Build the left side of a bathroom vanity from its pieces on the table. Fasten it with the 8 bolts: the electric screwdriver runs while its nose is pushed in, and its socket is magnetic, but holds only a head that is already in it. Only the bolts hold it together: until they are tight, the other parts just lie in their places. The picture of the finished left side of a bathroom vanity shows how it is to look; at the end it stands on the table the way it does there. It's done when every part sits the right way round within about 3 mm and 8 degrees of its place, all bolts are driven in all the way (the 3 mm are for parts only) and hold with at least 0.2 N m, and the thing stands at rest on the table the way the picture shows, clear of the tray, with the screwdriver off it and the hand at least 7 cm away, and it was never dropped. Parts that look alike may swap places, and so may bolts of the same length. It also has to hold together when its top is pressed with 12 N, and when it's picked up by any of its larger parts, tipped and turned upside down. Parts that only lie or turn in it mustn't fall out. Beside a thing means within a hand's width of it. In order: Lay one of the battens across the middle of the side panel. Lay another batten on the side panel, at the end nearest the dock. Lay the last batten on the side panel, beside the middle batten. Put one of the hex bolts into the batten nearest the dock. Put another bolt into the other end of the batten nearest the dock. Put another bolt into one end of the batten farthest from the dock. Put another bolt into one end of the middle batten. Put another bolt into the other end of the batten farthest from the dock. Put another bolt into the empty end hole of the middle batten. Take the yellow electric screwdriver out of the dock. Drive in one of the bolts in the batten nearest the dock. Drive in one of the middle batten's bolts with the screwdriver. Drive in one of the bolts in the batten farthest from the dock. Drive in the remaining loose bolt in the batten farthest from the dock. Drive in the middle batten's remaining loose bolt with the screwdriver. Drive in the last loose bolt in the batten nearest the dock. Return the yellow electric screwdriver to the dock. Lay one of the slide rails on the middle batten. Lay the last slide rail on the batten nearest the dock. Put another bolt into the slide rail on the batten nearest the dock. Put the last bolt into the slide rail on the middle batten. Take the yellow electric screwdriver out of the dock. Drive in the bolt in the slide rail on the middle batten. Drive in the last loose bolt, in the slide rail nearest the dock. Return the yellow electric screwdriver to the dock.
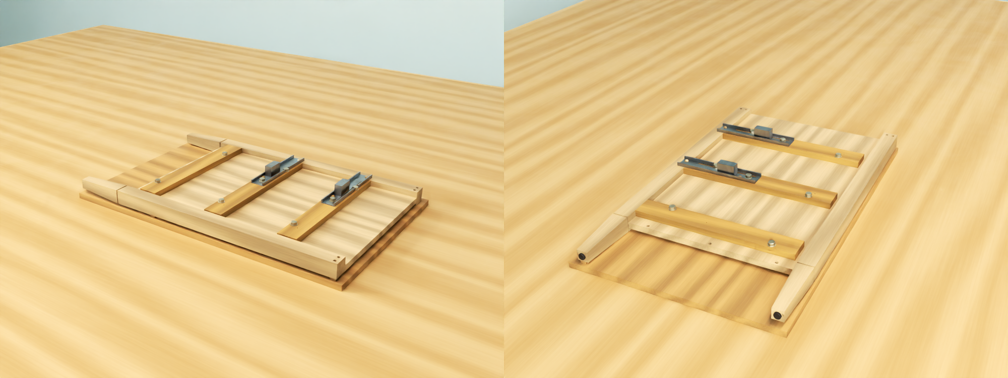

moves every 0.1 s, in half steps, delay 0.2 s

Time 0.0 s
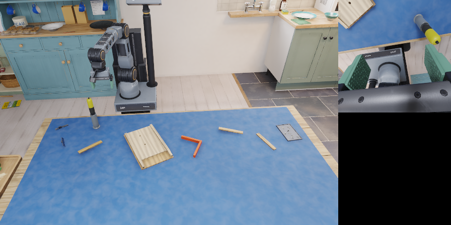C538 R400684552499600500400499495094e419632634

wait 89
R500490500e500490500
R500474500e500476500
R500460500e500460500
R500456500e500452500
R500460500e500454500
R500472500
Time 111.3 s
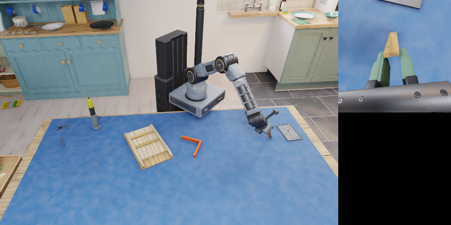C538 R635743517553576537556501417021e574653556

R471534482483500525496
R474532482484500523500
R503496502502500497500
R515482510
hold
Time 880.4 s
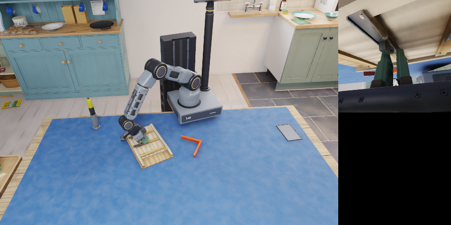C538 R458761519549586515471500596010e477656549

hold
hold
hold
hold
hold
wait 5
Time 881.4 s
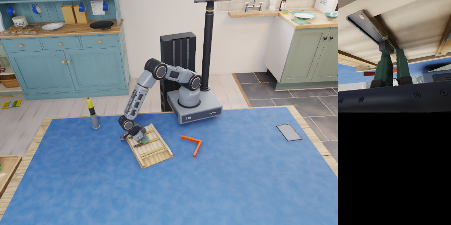C538 R458761519549586515471500596010e477656549

hold
hold
hold
hold
hold
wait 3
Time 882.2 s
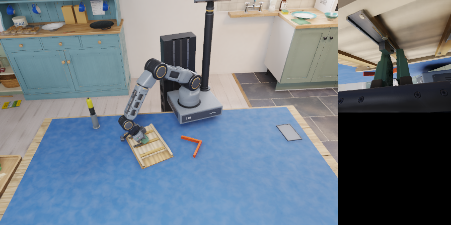C538 R458761519549586515471500596010e477656549

hold
hold
hold
hold
hold
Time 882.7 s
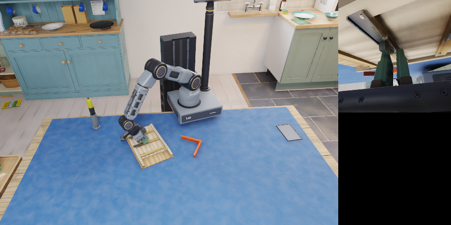C538 R458761519549586515471500596010e477656549

hold
hold
hold
hold
hold
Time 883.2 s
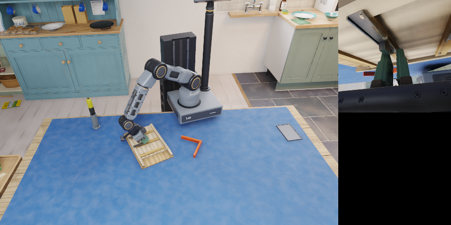C538 R458761519549586515471500596010e477656549

hold
hold
hold
hold
hold
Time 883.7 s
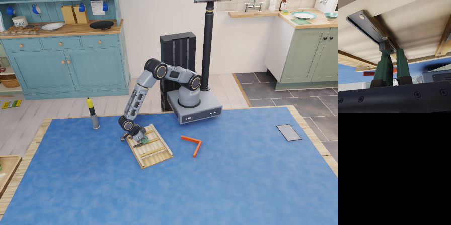C538 R459761519549586515471500596010e477656549

hold
hold
hold
hold
hold
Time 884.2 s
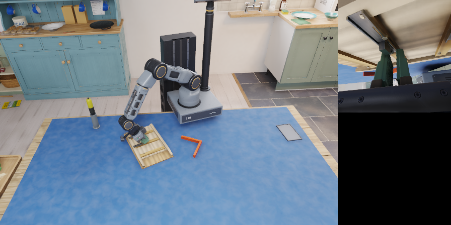C538 R459761519549586515471500596010e477656549

hold
hold
hold
hold
hold
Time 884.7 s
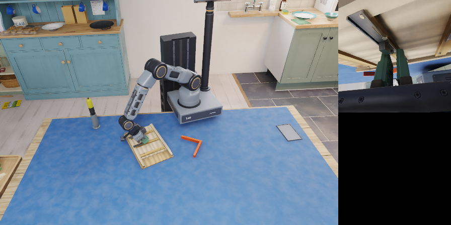C538 R459761519549586515471500596010e477656549

hold
hold
hold
hold
hold
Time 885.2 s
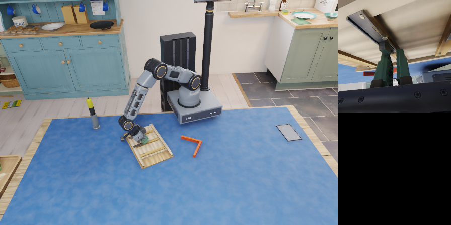C538 R459761519549586515471500596010e477656549

hold
hold
hold
hold
hold
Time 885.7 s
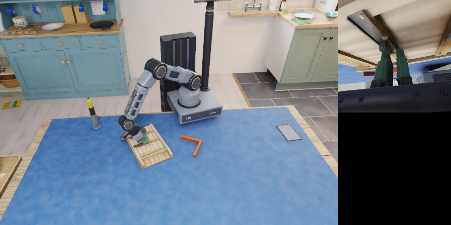C538 R458761519549586515471500596010e477656549

hold
hold
hold
hold
hold
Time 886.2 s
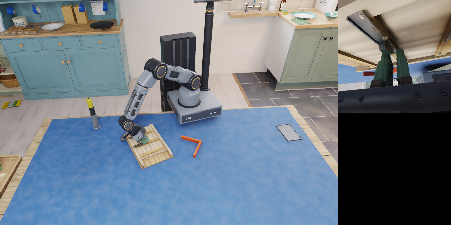C538 R458761519549586515471500596010e477656549

hold
hold
hold
hold
hold
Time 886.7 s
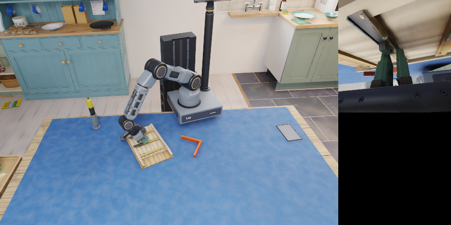C538 R458761519549586515471500596010e477656549

hold
hold
hold
hold
hold
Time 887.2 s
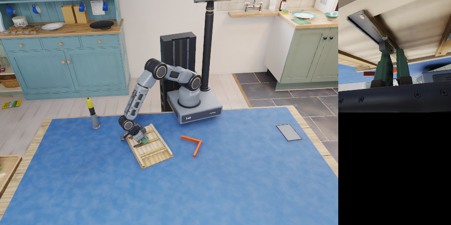C538 R458761519549586515471500596010e477656549

hold
hold
hold
hold
hold
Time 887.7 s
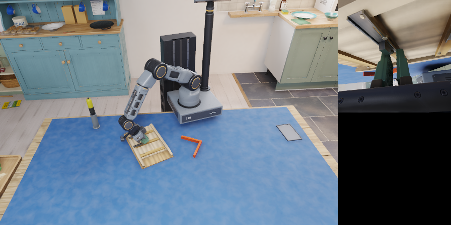C538 R458761519549586515471500596010e477656549

hold
hold
hold
hold
hold
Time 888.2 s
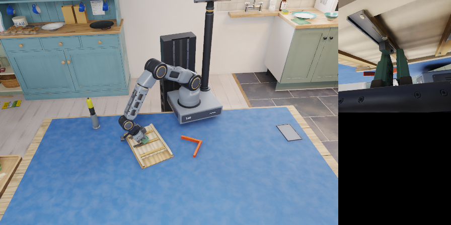C538 R458761519549586515471500596010e477656549

hold
hold
hold
hold
hold
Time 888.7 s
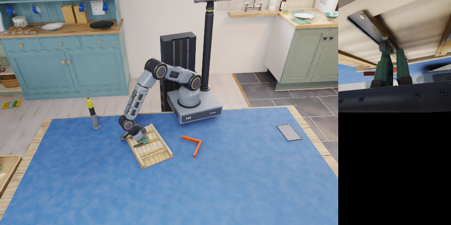C538 R458761519549586515471500596010e477656549

hold
hold
hold
hold
hold
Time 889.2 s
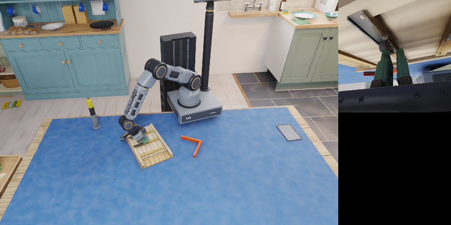C538 R458761519549586515471500596010e477656549

hold
hold
hold
hold
hold
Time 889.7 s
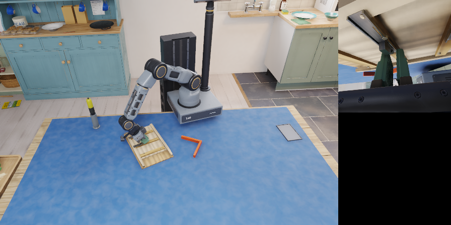C538 R458761519549586515471500596010e477656549

hold
hold
hold
hold
hold
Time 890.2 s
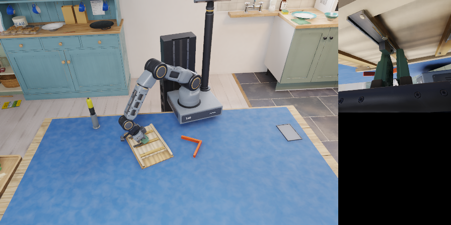C538 R458761519549586515471500596010e477656549

hold
hold
hold
hold
hold
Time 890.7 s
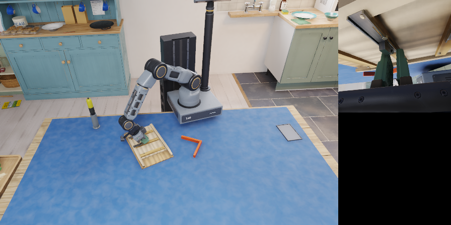C538 R458761519549586515471500596010e477656549

hold
hold
hold
hold
hold
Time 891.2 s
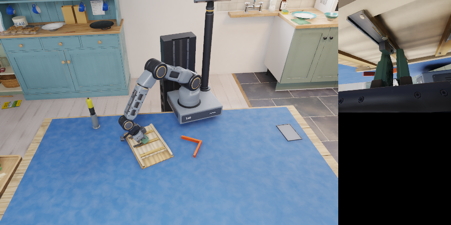C538 R458761519549586515471500596010e477656549

hold
hold
hold
hold
hold
